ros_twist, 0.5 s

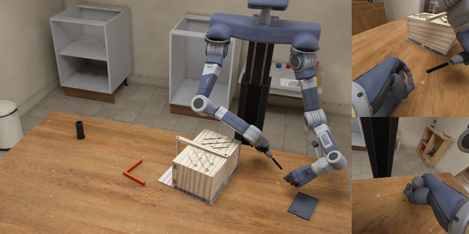R 275 56 68, -21 -20 -96, -79 61 4, 0, tips 35 64 103, 20 38 67, 5 37 67, -9 33 63, -22 31 60. L 448 232 70, -41 -42 -81, -71 70 0, 0, tips 18 -39 105, 19 -51 107, 7 -44 66, -10 -42 58, -22 -41 53. Base. Camera 1864 80 1230, -81 -23 -53, -28 96 2

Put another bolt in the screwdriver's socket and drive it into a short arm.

right_twist: {linear: {x: -0.111, y: -0.113, z: 0.040}, angular: {x: 0.00, y: 0.00, z: 0.00}}
right_gripper: {position: 0.000}
right_thumb: {thumb_x: 0.000, thumb_y: 0.000, thumb_z: 0.000}
right_index: {index_x: 0.000, index_y: 0.000, index_z: 0.000}
right_middle: {middle_x: 0.000, middle_y: 0.000, middle_z: 0.000}
right_ring: {ring_x: 0.000, ring_y: 0.000, ring_z: 0.000}
right_little: {little_x: -0.002, little_y: 0.000, little_z: 0.002}
left_twist: {linear: {x: 0.020, y: 0.019, z: 0.029}, angular: {x: 0.24, y: -0.24, z: 0.00}}
left_gripper: {position: 0.004}
left_thumb: {thumb_x: 0.000, thumb_y: 0.008, thumb_z: 0.002}
left_index: {index_x: -0.002, index_y: -0.014, index_z: 0.001}
left_middle: {middle_x: -0.002, middle_y: 0.000, middle_z: 0.012}
left_ring: {ring_x: 0.000, ring_y: 0.002, ring_z: 0.012}
left_little: {little_x: 0.002, little_y: 0.004, little_z: 0.008}
cmd_vel: {linear: {x: 0.000, y: 0.000}, angular: {z: 0.000}}
